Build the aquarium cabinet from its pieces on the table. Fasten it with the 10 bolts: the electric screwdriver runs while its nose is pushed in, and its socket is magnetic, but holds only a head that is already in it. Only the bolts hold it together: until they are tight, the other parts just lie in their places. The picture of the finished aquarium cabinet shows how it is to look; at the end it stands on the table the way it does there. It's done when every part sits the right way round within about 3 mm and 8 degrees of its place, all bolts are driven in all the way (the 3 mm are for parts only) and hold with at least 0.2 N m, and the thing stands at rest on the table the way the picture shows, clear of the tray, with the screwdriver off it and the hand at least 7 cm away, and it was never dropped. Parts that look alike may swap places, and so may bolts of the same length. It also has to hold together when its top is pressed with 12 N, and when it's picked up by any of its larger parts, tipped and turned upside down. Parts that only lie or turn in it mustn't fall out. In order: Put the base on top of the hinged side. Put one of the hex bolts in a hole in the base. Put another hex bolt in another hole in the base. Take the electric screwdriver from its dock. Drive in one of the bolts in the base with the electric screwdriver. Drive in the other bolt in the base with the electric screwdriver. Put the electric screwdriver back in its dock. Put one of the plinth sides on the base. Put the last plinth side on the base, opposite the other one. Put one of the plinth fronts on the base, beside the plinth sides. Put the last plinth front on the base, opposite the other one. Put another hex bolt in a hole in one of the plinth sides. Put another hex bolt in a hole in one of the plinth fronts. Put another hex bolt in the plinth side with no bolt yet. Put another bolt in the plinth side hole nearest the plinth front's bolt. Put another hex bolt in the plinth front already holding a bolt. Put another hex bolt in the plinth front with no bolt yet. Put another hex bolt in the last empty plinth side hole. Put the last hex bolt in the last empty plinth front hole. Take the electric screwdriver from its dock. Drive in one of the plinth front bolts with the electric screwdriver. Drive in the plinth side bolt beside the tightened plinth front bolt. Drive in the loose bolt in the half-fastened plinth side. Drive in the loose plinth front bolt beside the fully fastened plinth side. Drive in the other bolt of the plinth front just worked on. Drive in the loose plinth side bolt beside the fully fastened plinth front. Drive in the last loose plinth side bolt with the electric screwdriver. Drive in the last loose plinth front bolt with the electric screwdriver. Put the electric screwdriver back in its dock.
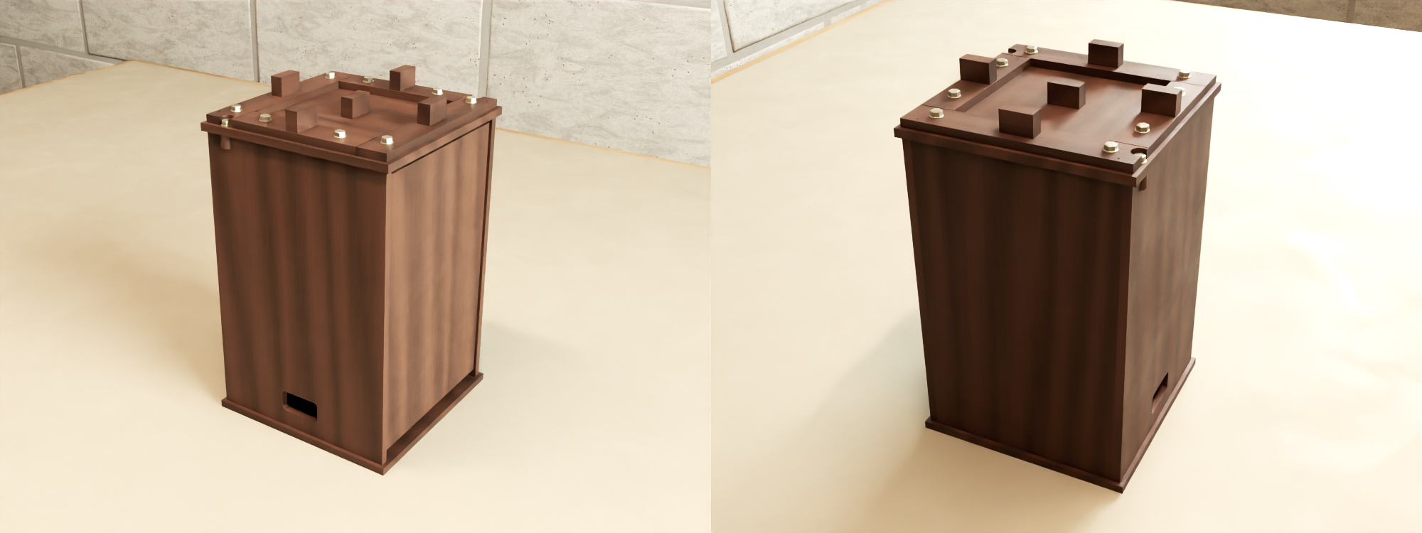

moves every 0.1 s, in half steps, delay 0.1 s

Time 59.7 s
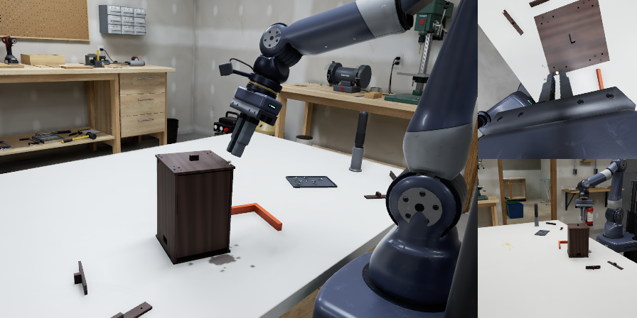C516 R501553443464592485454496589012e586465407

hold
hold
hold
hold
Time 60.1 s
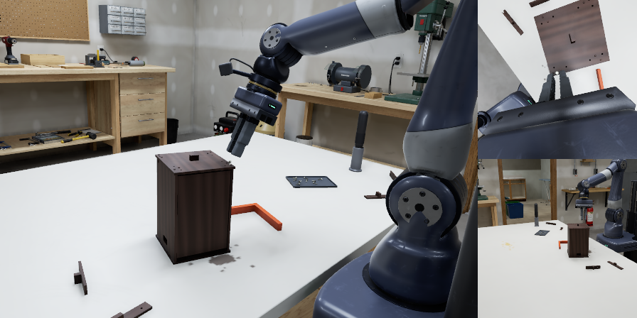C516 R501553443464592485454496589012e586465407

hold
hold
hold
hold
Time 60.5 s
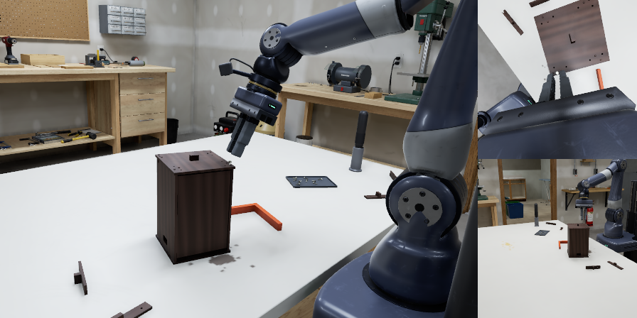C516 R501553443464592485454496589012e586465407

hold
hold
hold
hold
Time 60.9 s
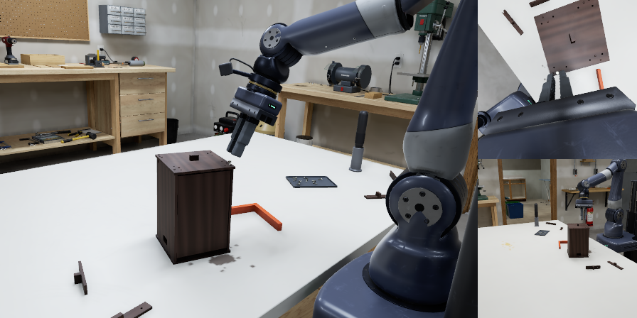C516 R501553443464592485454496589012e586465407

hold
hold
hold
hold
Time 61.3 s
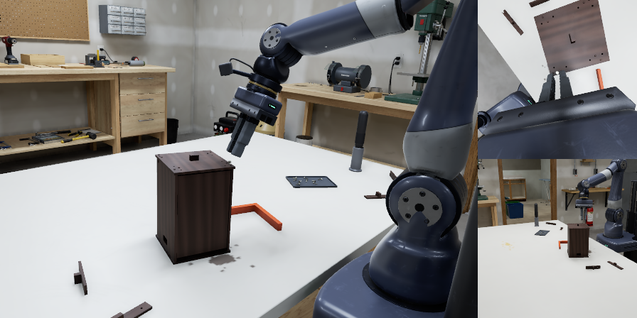C516 R501553443464592485454496589012e586465407

hold
hold
hold
hold
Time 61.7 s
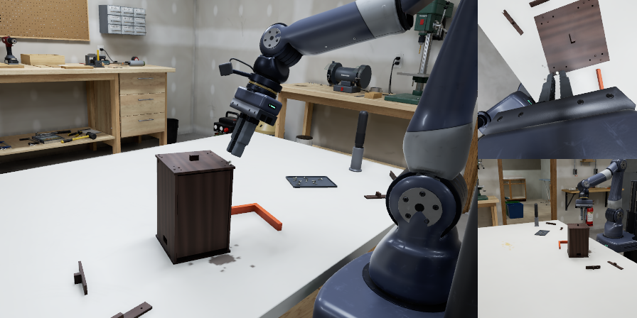C516 R501553443464592485454496589012e586465407

hold
hold
hold
hold
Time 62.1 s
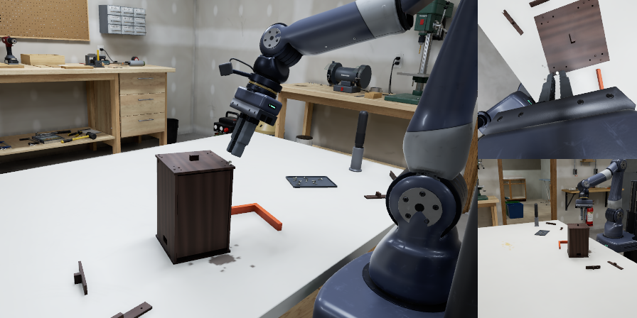C516 R501553443464592485454496589012e586465407

hold
hold
hold
hold
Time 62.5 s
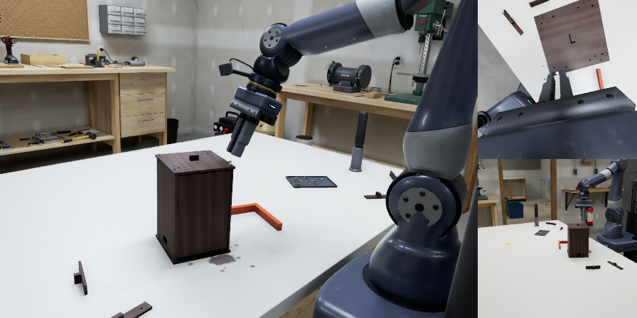C516 R501553443464592485454496589012e586465407

R503494503
R508482512
R517484531502498496512
R529500559507496490500
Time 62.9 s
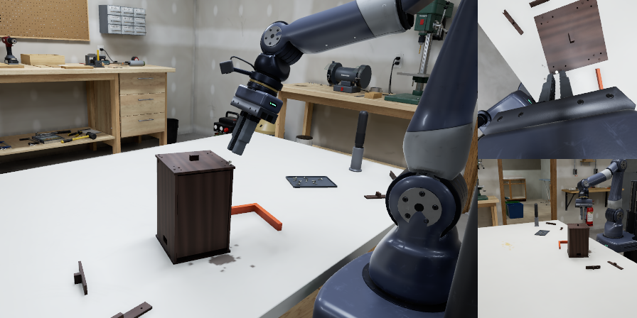C516 R501551444464592485454496589012e586465407

R539518579510492483500
R543530585512490479500
R544536587513490475500
R544540587517488472500
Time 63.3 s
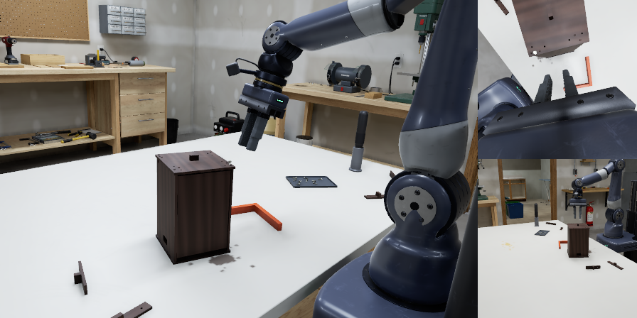C516 R509554459475596489449496586024e581466412

R544542587519486471500
R542542587521486472500
R544542587522486470500
R543538585524486471500
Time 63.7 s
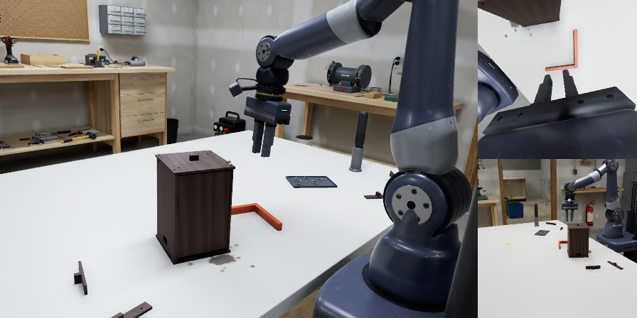C516 R518563477495600500440497580024e572467421

R542536582526486472500
R544536583526486470500
R543536585526486470500
R543538585527486473500
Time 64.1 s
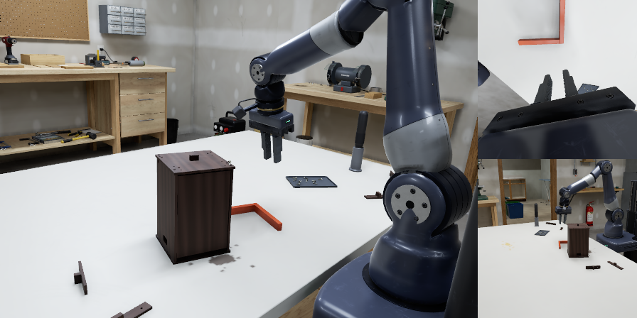C516 R527571496516597518431498573024e566470430

R545540586529486474500
R544542583528486475500
R544542583528486477500
R544538583528486477500
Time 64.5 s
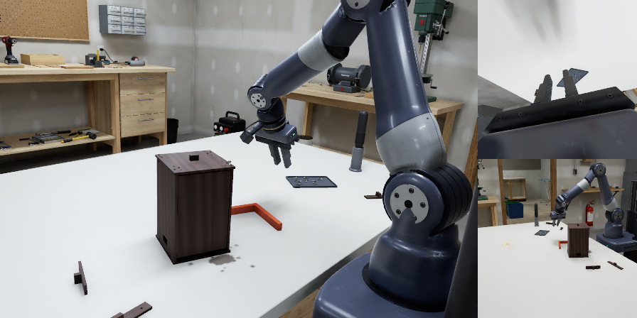C516 R537579514531587539424499565024e559475440

R541538584527486479500
R542538587529486480500
R541538586527488484500
R538538582524490485500
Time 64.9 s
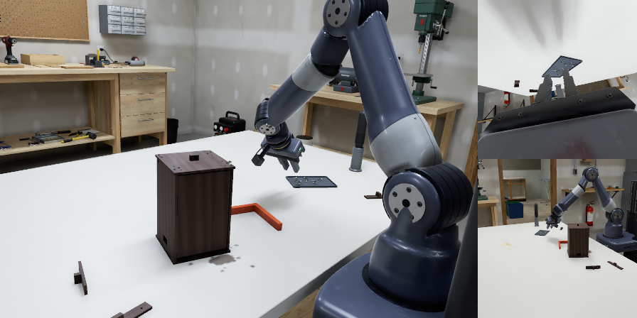C516 R546588533540572557418500557024e555483452

R536538577522490486500
R534536567517490490500
R526530551513494495500
R518526534508496497500
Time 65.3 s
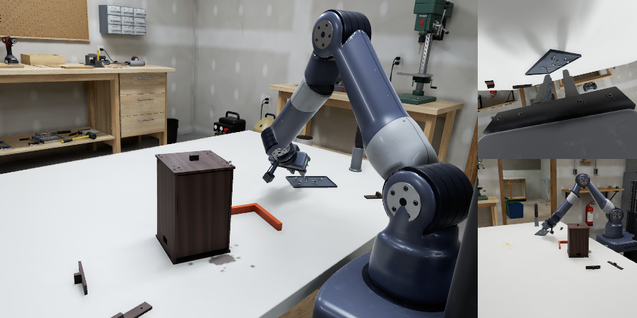C516 R554596549542558570414500551024e553493465

R509518519505498498500
R504508506
hold
R501498498
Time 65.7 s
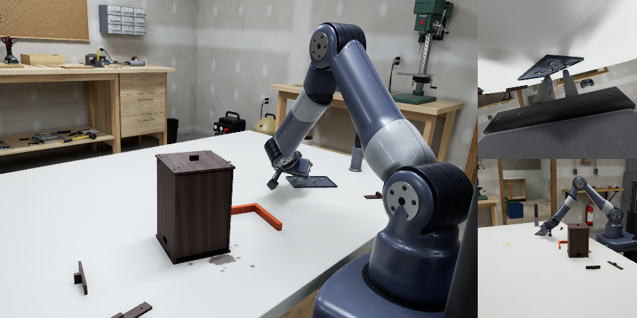C516 R557600555542554573413499550024e553498470

hold
hold
hold
hold
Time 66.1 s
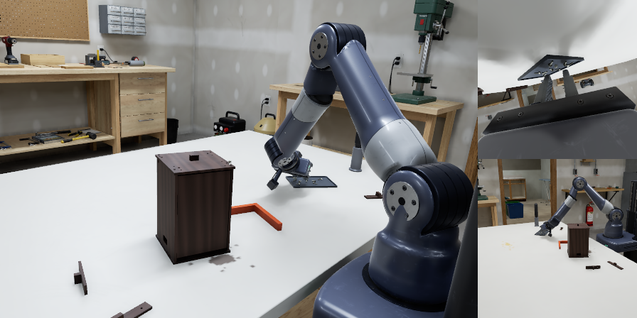C516 R557600554542554573413499550024e553498470

hold
hold
hold
hold
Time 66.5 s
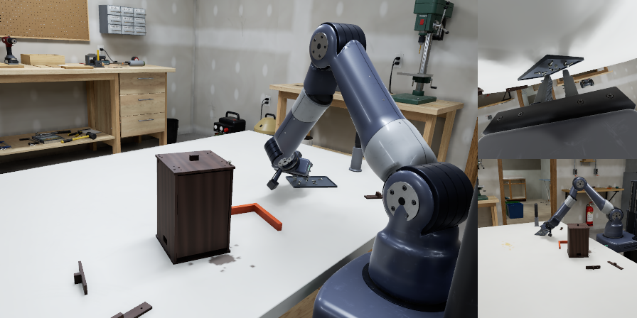C516 R557600554542554573413499550024e553498470

hold
hold
hold
hold
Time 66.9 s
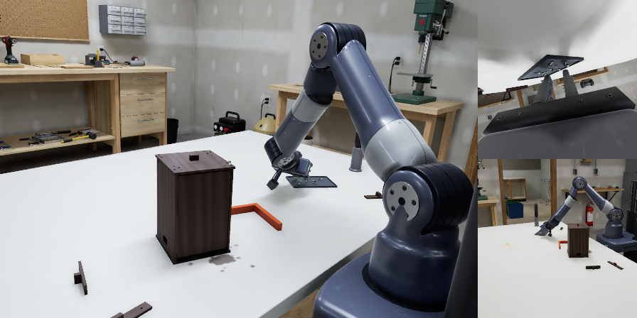C516 R557600554542554573413499550024e553497470

hold
hold
hold
R501500498500500500487
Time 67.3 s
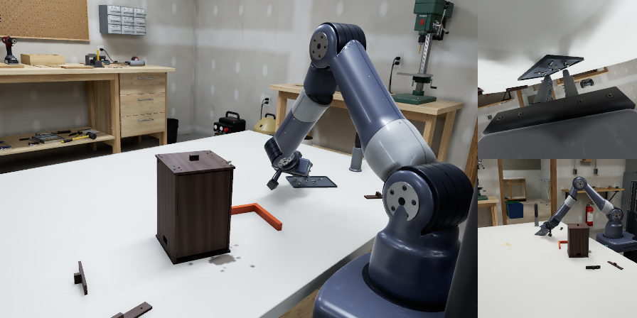C516 R557600554542554573413499550024e553498470

R500504500
R499508502500498500500
R501508503
R501510503498498499500
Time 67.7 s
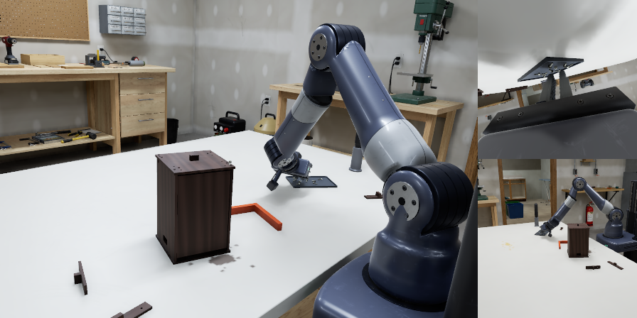C516 R556601555541554573413499550011e553498471

R501510503
R503508503500498500500
R503504503
R502504501
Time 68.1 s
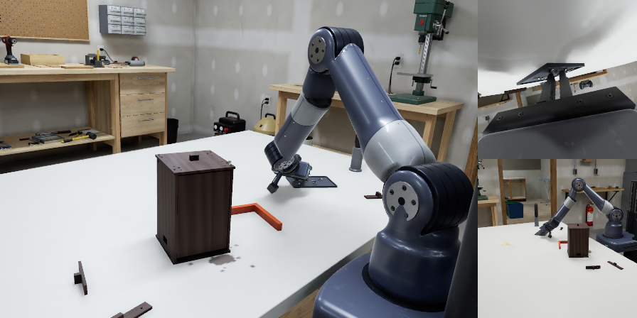C516 R557603556541555573413500548011e553500472

R502504501
hold
hold
R501502498500500500489
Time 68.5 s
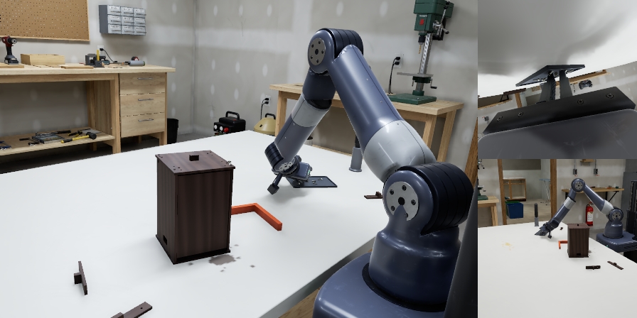C516 R557604556540555573412500548011e553500473

hold
R501498498
hold
hold
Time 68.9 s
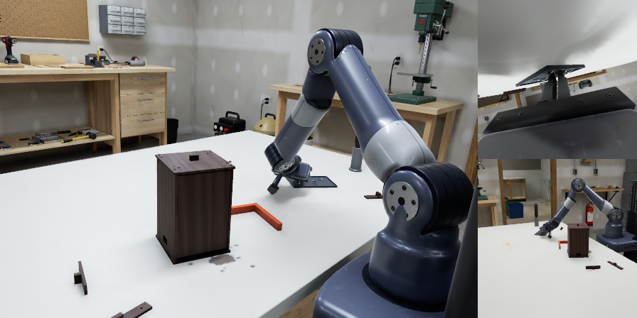C516 R557604556541554574412500548006e553500472

hold
hold
hold
hold
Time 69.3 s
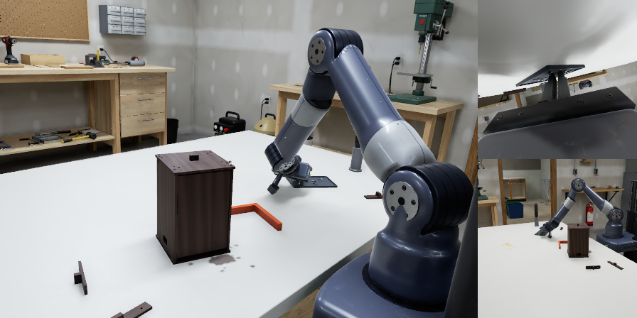C516 R557604556540555573412500548006e553500472

hold
hold
hold
hold
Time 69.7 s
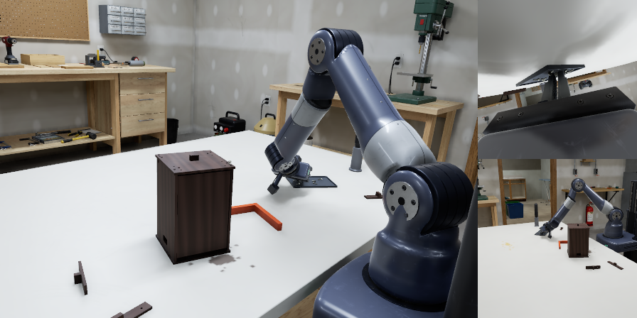C516 R557604556540555573412500548006e553500472

hold
hold
hold
hold
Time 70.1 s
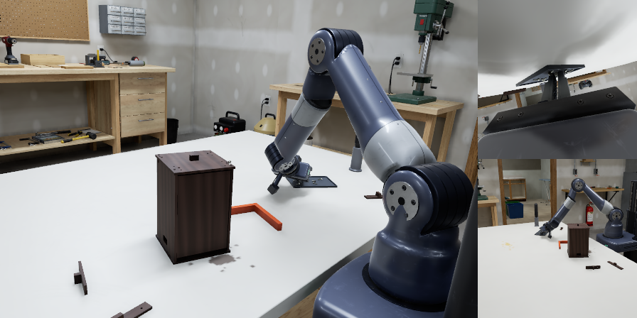C516 R557604556540555573412500548006e553500472

hold
hold
hold
hold
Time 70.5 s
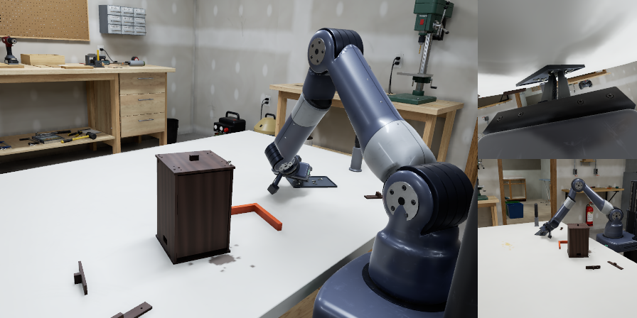C516 R557604556540555573412500548006e553500472

hold
hold
hold
hold
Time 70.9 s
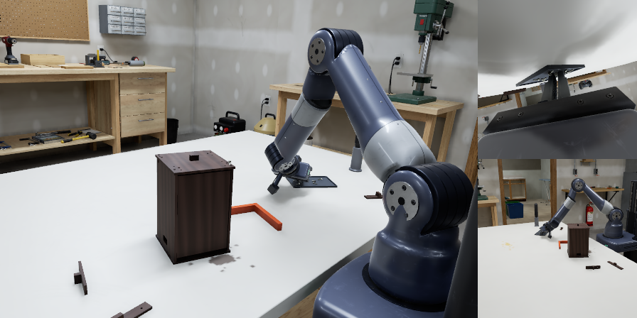C516 R557604556540555573412500548006e553500472

R502496501
R503482499
R497466492
R480452476497500503500
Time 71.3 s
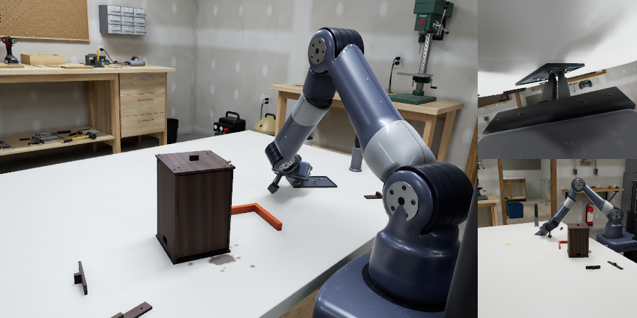C516 R557603556540554573412500548006e554499472

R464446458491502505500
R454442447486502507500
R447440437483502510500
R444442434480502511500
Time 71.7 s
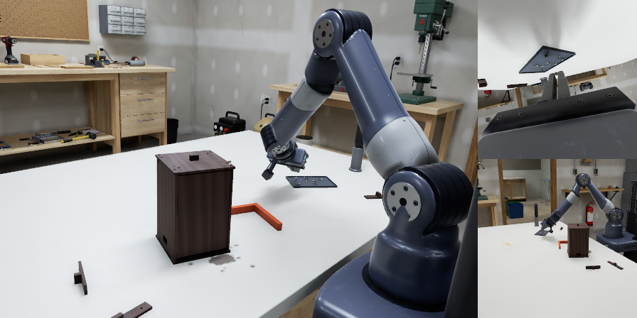C516 R550592548539560570413500549006e554490462

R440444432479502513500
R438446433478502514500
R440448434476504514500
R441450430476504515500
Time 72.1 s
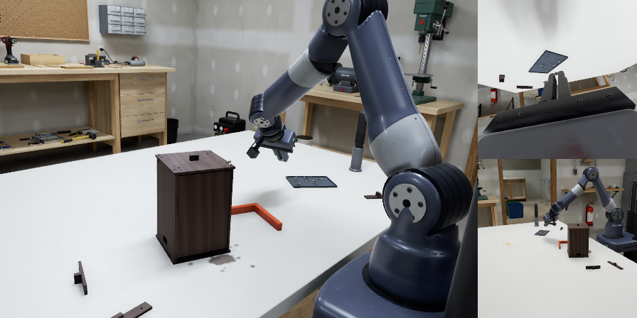C516 R537579534534573560413499550007e555480448

R442450428476504515500
R443446431473502516500
R440446432473502516500
R441448435473504516500
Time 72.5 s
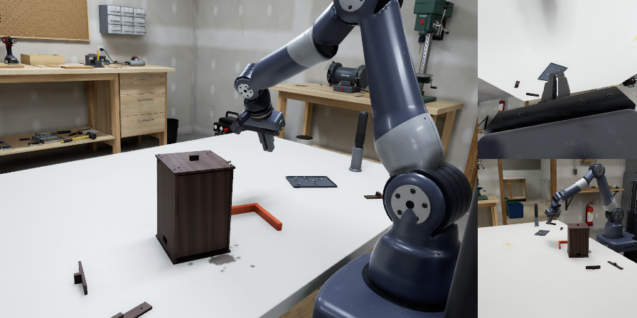C516 R524568519526586545415499552006e558475438

R442450433473504516500
R440450432472504518500
R439456431472504518500
R437462430472504518500
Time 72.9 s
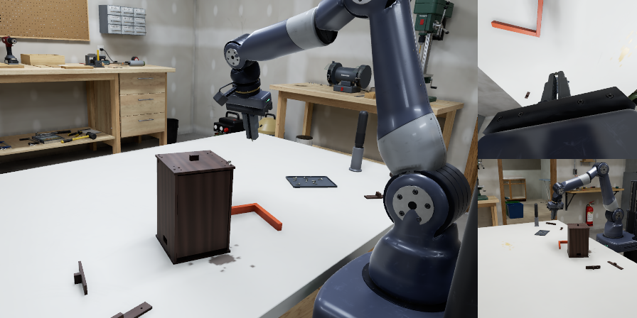C516 R511557504516595527416499554006e559473433

R434466427473504516500
R433472424475504517500
R432480422475502517500
R432486422475502517500
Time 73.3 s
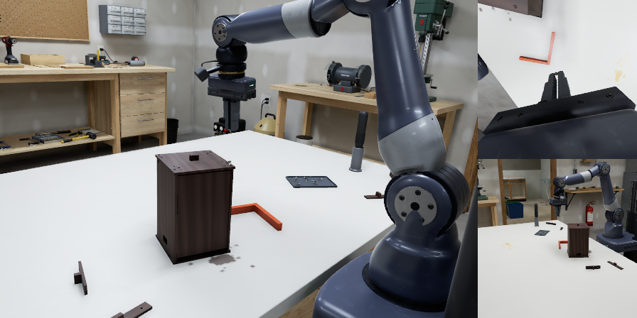C516 R497550489504600508418499557006e558473431

R431490423477504518500
R432496422477504516500
R429500418478504514500
R433504420481504513500
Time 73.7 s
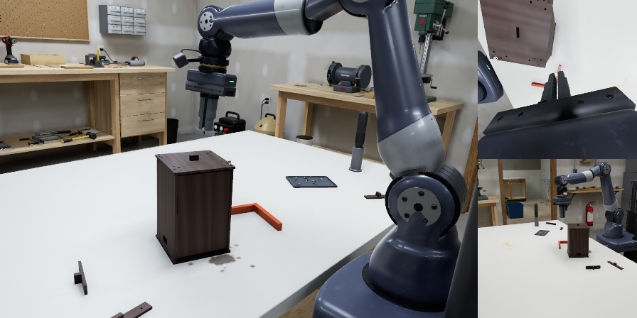C516 R482548472491599491419498558006e555473429

R437506424483502514500
R442510433486502511500
R453514448490502509500
R468518468493502506500
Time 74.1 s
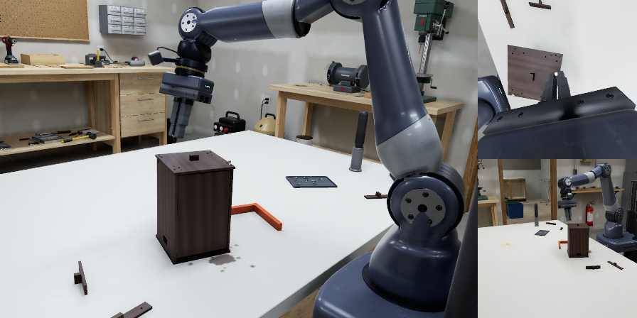C516 R468549455482596479420498560006e550474427

R482518481
hold
R501502498
hold
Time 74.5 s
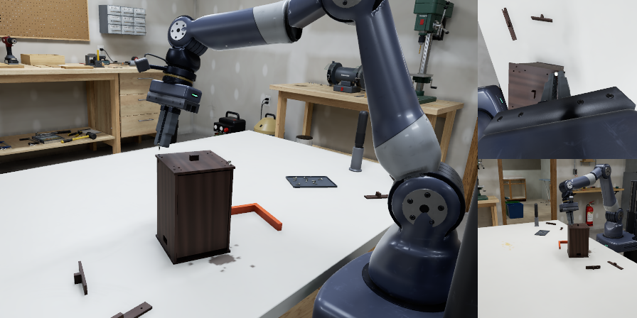C516 R463553450480595476421498561006e548476427

hold
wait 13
R502502501
R502506501
R502510501
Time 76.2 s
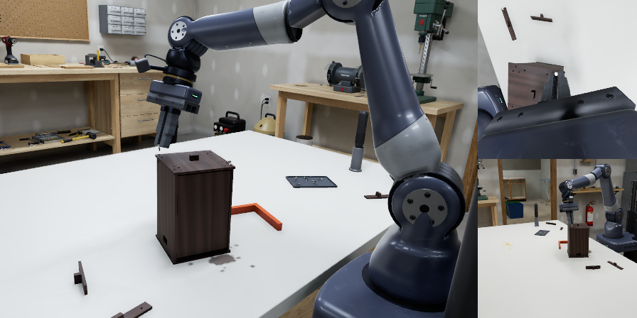C516 R463553451480595477421498561006e548476427

R502510501499500502500
R502508501
R503504499
R503502499
